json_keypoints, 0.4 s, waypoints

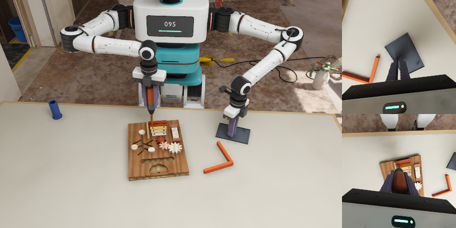R 373 -69 164, 0 0 -100, 17 99 0, 33. L 394 295 30, 1 -1 -100, -80 60 -1, 7. Base. Camera 1364 76 975, -75 -4 -66, -6 100 0
{"right": {"points": [373.9, -68.2, 283.9, 368.9, -94.9, 164.0, 378.0, -42.3, 163.8]}, "left": {"points": [393.2, 295.2, 149.7, 382.9, 302.8, 29.6, 404.8, 286.2, 29.8]}, "base": [0.0, 0.0, 0.000]}

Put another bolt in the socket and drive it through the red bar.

{"right": {"points": [373.8, -67.7, 287.1, 370.2, -89.8, 167.3, 376.7, -46.8, 167.0]}, "left": {"points": [389.8, 291.9, 137.4, 378.9, 299.8, 17.3, 402.0, 282.7, 17.5]}}
